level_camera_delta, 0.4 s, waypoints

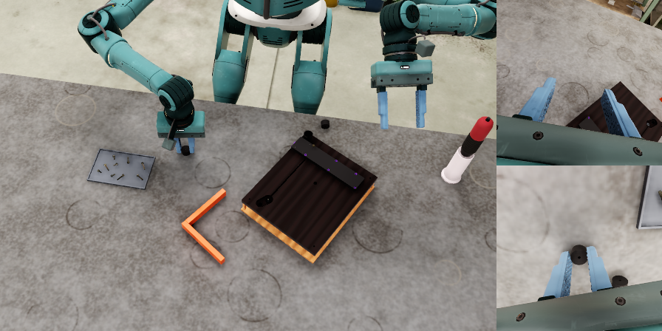R -154 1049 727, -1 100 1, -100 0 -1, 22. L 312 803 618, 4 58 -82, -100 1 -5, 62. Base. Camera 1830, 0 84 54, 100 0 0

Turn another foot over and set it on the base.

R500494500500500500488 L493503500502502503473 B500500500
